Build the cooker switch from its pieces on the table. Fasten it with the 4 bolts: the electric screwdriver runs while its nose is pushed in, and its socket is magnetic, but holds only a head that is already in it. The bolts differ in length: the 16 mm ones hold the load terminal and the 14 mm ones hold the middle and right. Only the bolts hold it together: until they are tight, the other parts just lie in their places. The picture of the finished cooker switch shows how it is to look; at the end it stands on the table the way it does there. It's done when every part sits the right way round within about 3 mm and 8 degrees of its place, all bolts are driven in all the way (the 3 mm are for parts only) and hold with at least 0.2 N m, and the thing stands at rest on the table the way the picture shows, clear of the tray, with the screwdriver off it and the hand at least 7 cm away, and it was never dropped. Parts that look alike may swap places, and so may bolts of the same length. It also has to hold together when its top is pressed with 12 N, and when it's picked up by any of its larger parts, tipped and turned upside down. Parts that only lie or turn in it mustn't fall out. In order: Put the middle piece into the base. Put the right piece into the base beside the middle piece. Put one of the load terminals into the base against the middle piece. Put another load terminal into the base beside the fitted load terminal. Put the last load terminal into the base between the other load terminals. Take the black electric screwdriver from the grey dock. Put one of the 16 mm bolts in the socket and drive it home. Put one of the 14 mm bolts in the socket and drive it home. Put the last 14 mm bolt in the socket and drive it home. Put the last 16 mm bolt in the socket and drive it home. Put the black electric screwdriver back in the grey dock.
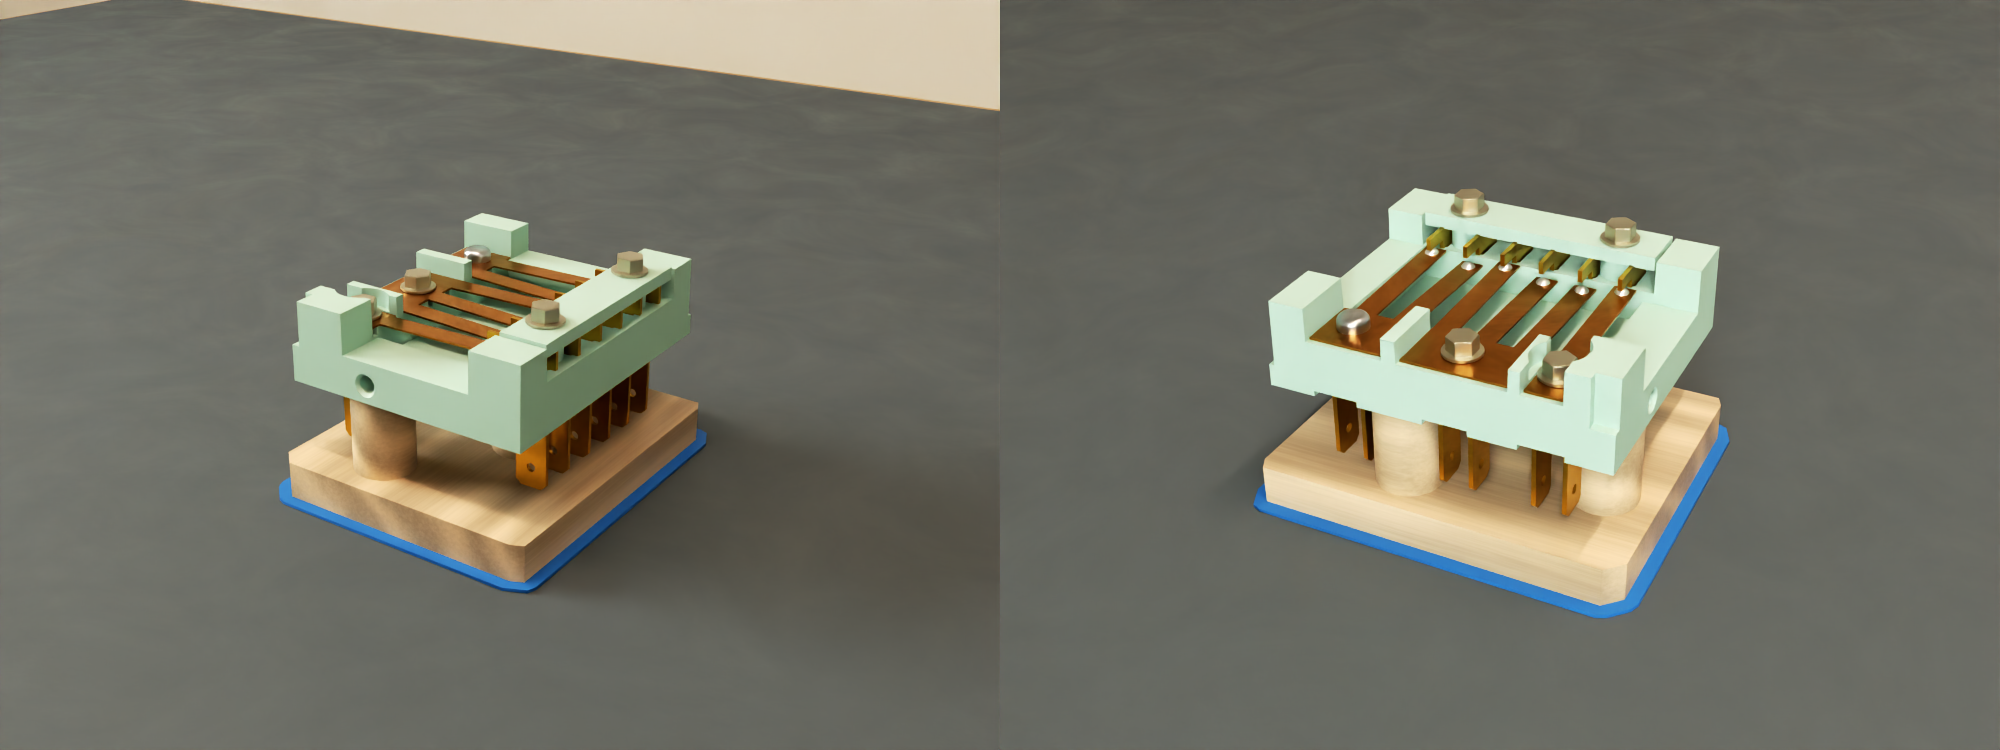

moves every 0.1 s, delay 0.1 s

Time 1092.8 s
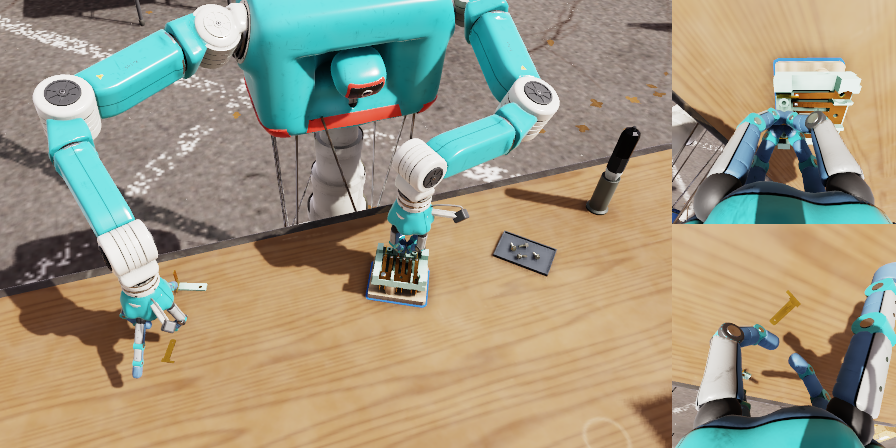C547 R425719396500600500401500511019t500484611i596500609m500517611r410500614e389647456 L537712438500600504557504418000t500506622i505500623m500494622r495500622e593662483

L500502501t501482487m503527478
Lt501482487m503527478
Lt501482487m503527478
Lt501482487m503527478
Lt501482487m503527478
Lt501482487m503527478
Lt501482487m503527478
Lt501482487m503527478
Lt501482487m503527478
Lt501483487m503527478
Lt501483487m503527478
Lt501483487m503527478
Lt501483488m503527479
Lt501483488m503527479
Lt501483488m503527479
Lt501483488m503527478
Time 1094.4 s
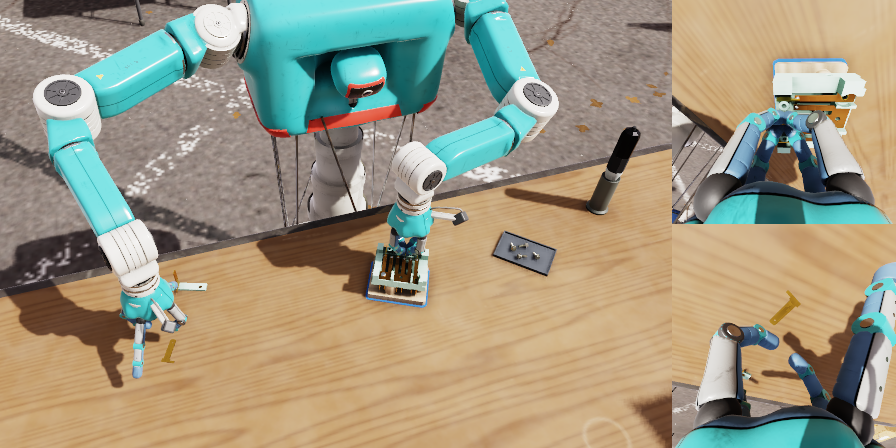C547 R425719396500600500401500511019t500484611i596500609m500517611r410500614e389647456 L537714438500600504557504418000t500506622i505500623m500494622r495500622e593663483

Lt501483488m503527478r531499472
Lt501483488m503527478r531499472
Lt501483488m503527478r531499472
Lt501483488m503527478r531499472
Lt501483488m503527478r531499472
Lt501483488m503527478r531499472
Lt501483488m503527478r531499472
Lt501483488m503527478r531499472
Lt501483488m503527478r531499472
Lt501483488m503527478
Lt501483488m503527478
Lt501483488i466499466m503527478
Lt501483488m503527478
Lt501483488m503527478
Lt501483488m503527478
Lt501483488m503527478
Lt501483488m503527478
Lt501483488m503527478
Lt501483488m503527478
Lt501483488m503527478
Lt501483488m503527478
Lt501483488i466499466m503527478
Lt501483488i466499466m503527478r531499471
Lt501483488i466499466m503527478r531499471
Lt501483488i466499466m503527478r531499471
Lt501483488i466499466m503527478r531499471
Lt501483488i466499466m503527478r531499471
Lt501483488i466499466m503527478r531499471
Lt501483488i466499466m503527478r531499471
Lt501483488i466499466m503527478r531499471
Lt501484488i466499466m503527478r531499471
Lt501484488i466499466m503527478r531499471
Lt501484488i466499466m503527478r531499471
Lt501483489i466499466m503527478r531499471
Lt501484489i466499466m503527478r531499471
Lt501484489i466499466m503527478r531499471
Lt501483488i466499466m503527478r531499471
Lt501483488i466499466m503527478r531499471
Lt501483488i466499466m503527478r531499471
Lt501483489i466499466m503527478r531499471
Lt501483489i466499466m503527478r531499471
Lt501483489i466499466m503527478r531499471
Lt501483488i466499466m504527478r531499471
Lt501483488i466499466m504527478r531499471
Lt501483488i466499466m504527478r531499471
Lt501483488i466499466m504527478r531499471
Lt501483488i466499466m504527478r531499471
Lt501483488i466499466m504527478r531499471
Lt501483488i466499466m504527478r531499471
Lt501483488i466499466m504527478r531499471
R500499501 Lt501487492i472499477m502521485r525499480
R502502501 Lt500495498i489500494m501508496r510500495
R505506500 L500497501t500501500i501500500m500499500r499500500
R508512499500501500500 L500496501t500502500i502500500m500498500r498500500
